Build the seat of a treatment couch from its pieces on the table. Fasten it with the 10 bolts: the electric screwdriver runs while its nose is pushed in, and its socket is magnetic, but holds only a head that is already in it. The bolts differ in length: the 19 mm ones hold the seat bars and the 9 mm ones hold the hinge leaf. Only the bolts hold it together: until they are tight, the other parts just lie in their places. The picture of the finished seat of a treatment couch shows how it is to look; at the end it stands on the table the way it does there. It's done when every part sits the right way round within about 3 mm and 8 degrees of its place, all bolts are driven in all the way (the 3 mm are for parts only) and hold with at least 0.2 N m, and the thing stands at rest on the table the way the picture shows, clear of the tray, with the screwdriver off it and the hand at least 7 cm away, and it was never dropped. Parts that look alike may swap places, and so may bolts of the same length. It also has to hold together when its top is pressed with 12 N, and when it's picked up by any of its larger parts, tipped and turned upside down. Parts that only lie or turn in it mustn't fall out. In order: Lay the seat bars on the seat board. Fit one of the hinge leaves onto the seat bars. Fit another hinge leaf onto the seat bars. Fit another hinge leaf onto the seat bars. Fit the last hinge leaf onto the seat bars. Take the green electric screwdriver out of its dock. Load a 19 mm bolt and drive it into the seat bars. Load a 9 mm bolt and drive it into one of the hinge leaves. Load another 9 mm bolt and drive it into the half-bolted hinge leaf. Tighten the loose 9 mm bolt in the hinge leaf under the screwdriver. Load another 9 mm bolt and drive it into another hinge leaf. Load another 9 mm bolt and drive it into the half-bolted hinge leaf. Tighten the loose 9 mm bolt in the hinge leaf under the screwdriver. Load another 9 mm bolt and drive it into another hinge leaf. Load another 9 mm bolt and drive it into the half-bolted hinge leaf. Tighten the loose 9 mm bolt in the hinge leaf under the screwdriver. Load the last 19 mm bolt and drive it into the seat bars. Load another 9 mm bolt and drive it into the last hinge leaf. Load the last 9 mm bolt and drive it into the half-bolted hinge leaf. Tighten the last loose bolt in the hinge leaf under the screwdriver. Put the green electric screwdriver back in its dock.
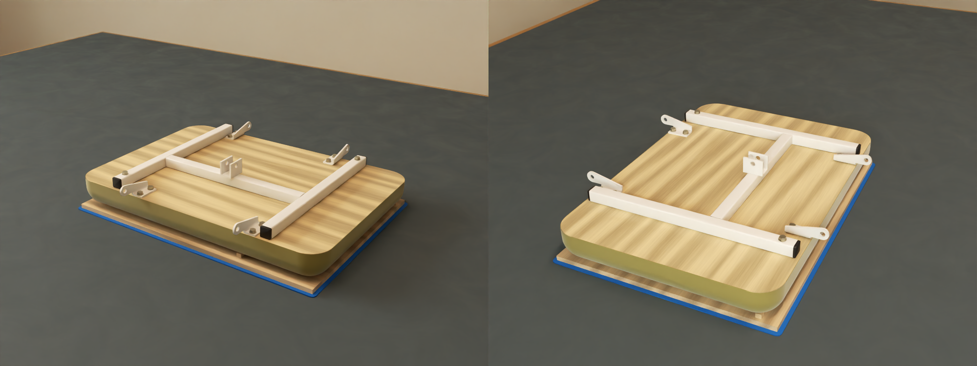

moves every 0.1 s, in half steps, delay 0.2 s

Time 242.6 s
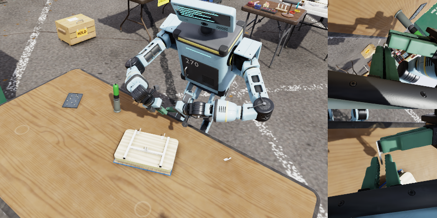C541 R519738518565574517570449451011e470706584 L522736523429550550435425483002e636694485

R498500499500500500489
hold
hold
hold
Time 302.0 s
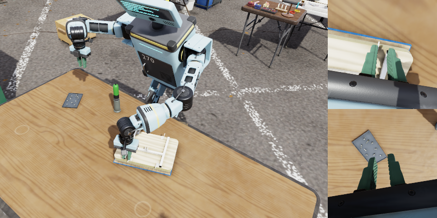C541 R391710582500600501594500466020e373676654 L471754449499600500403499523020e537686488

L448458573501512498500
L453454575500512500500
L458456580500510500500e480476504
L461458583500510500500
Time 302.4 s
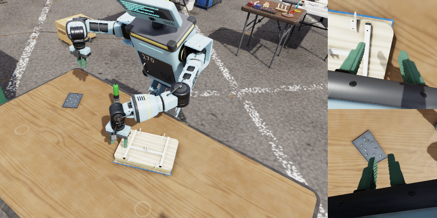C541 R390710582500600501594500466020e373676654 L459743465499600500405500532060e531680489

L465462587501510498500
L471468590503510499500
L477468591502508501500
L483466593500508500500e480480506
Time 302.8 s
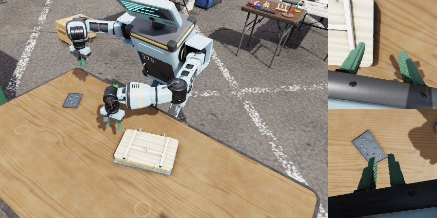C541 R390710582500600501594500466020e374675654 L450734484500600499408500539060e527676491

L483466591501508498500
L485468592501508498500
L486468595502508501500
L490472596502508501500e468482517
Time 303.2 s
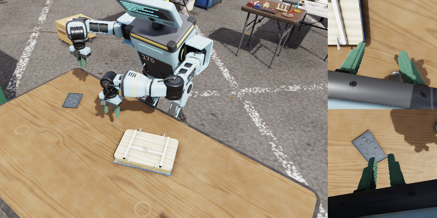C541 R391710582500600501594500466020e373676654 L446727504500600500410501544060e521672493

L494472596501508498500
L499470596501508498500
L501472597500508500500
L502472597502508501500
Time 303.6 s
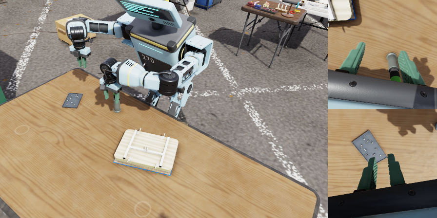C541 R391710582500600501594500466020e373676654 L444721522500600500413501549060e516669496

L501474595502506501500
L501476586501506498500e462480531
L499486570501506498500
L499496552
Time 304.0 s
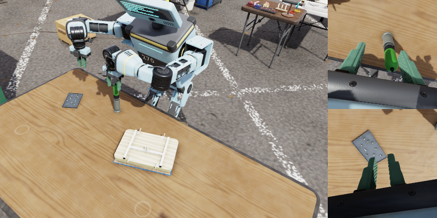C541 R391710582500600501594500466020e373676654 L444715543500600500416500554060e508667501

L500504529
L501506512
L501504503500502500500
hold
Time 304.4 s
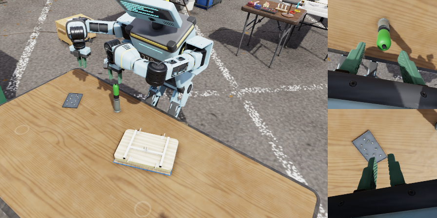C541 R390710582500600501594500466020e373676654 L444714555501600500417501556060e503665506

hold
hold
hold
hold
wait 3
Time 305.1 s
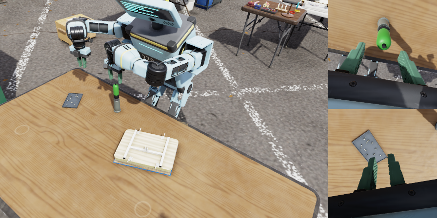C541 R391710582500600501594500466020e373676654 L444714555501600500418501557060e503665506

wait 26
L500504500
L500508500
L499518502
L498532504
L496546505
L497558503
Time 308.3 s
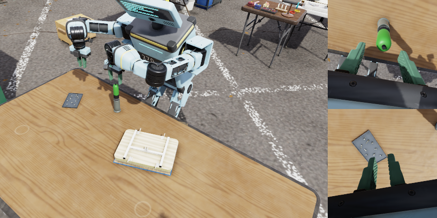C541 R391710582500600501594500466020e373676654 L444717556501600500418501557060e502667506

L499564502
L501562503
L502552501e502522501
L501540498
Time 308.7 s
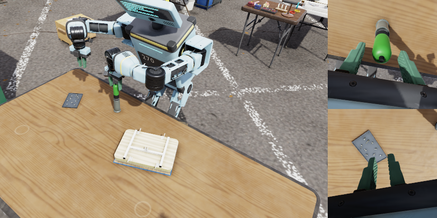C541 R390710582500600501594500466020e373676654 L444728556501600500418501557060e502673506

L499528497
L498518499
L498508499
hold
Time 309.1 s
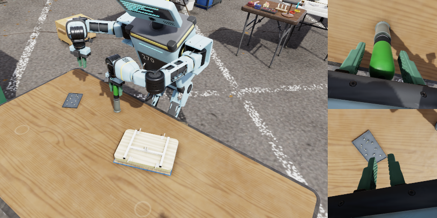C541 R391710582500600501594500466020e373676654 L444738556501600500418501557060e502678507

hold
L500500500500500500460
L500500500500500500460
L500500500500500500460
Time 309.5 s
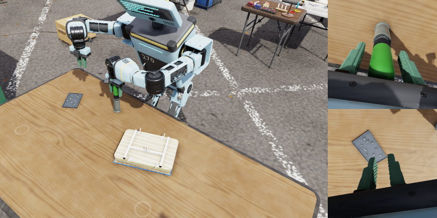C541 R391710582500600501594500466020e373676654 L443738556501600500418501557058e502678507

L500500500500500500460
L499500502500500500490
L499500502500500500490
L500500500502500501490
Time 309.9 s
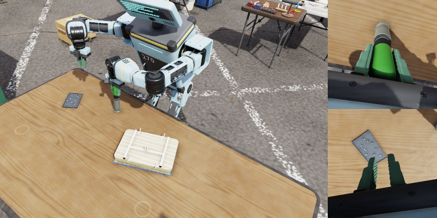C541 R391710582500600501594500466020e373676654 L444739556501600500418501557033e502678507

hold
hold
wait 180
R500500500500500500503
R497506501500502500500 L500496500
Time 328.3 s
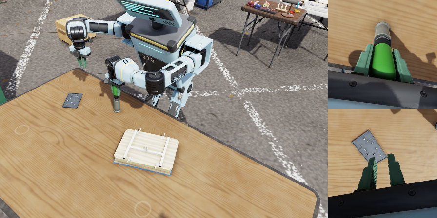C541 R391710582500600501594500466020e373676654 L444739556501600500418500557033e502678506

R493516501499504502490 L500488500
R484532502497508503500 L500474500
R476548500496514505491 L499460502
R465562500493518506500 L499450502
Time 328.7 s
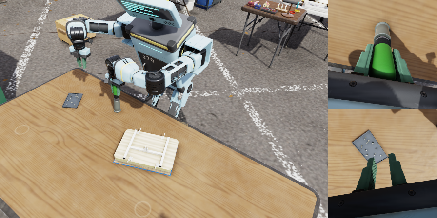C541 R390711582500600501593501464018e374676655 L444738556501600501418500557033e502678506

R456576500492522507500 L499442497
R453582501492524507500 L500438496
R452580498490524509500 L501436498e500460500
R451580498490524509500 L504440495
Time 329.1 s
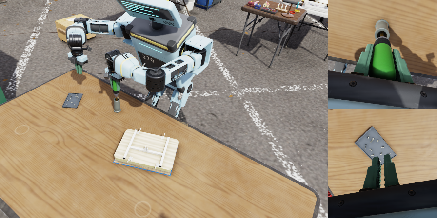C541 R382725582495600497588503452008e375679660 L443727556501600500418500557033e502673506

R452582500490524509500 L509446491
R453582501489524506500 L519458471
R455582502489524506500 L529472449
R462576503490520507500 L540480430
